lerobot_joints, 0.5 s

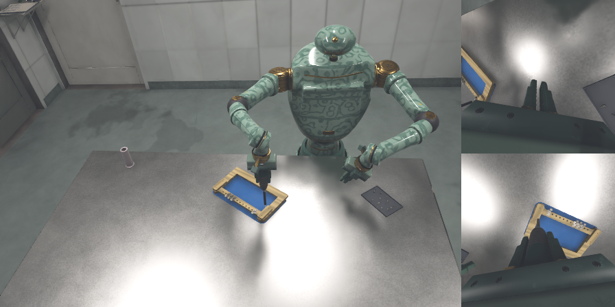R joints 109 40 -87 67 -129 121 -12, 623 -318 216, 1 1 -100, -3 -100 -1, 35. L joints 89 26 -86 87 -102 85 13, 506 26 86, -21 -43 -88, 25 84 -48, 8. Torso joints 237. Base. Camera 1647 -252 1282, -74 -13 -66, -8 99 -11
{"right_j1.pos": 108.8, "right_j2.pos": 40.4, "right_j3.pos": -87.4, "right_j4.pos": 66.8, "right_j5.pos": -129.2, "right_j6.pos": 120.7, "right_j7.pos": -12.3, "right_grip.pos": 32, "left_j1.pos": 88.8, "left_j2.pos": 25.9, "left_j3.pos": -85.6, "left_j4.pos": 86.6, "left_j5.pos": -101.8, "left_j6.pos": 85.2, "left_j7.pos": 13.3, "left_grip.pos": 7, "t1.pos": 236.7, "forward.pos": 0.0, "left.pos": 0.0, "turn_left.pos": 0.0}

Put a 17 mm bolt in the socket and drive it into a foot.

{"right_j1.pos": 108.3, "right_j2.pos": 40.6, "right_j3.pos": -87.4, "right_j4.pos": 67.4, "right_j5.pos": -129.5, "right_j6.pos": 120.1, "right_j7.pos": -11.7, "right_grip.pos": 23, "left_j1.pos": 90.2, "left_j2.pos": 27.6, "left_j3.pos": -87.2, "left_j4.pos": 85.9, "left_j5.pos": -106.7, "left_j6.pos": 88.7, "left_j7.pos": 43.6, "left_grip.pos": 8, "t1.pos": 236.9, "forward.pos": 0.0, "left.pos": 0.1, "turn_left.pos": 0.0}
